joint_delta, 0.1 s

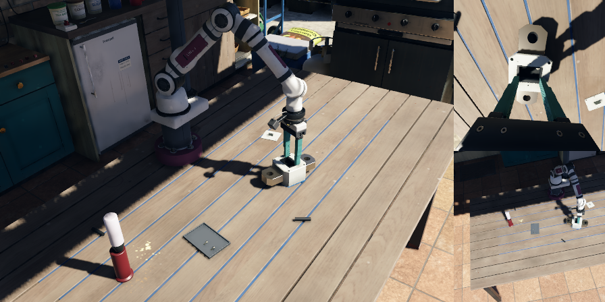R joints -15 38 100 -13 48 -64, 405 107 74, 1 0 -100, -92 39 -1, 44. Camera 943 -900 860, -52 65 -56, 80 60 -4

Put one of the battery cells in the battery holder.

R500504496503501497493
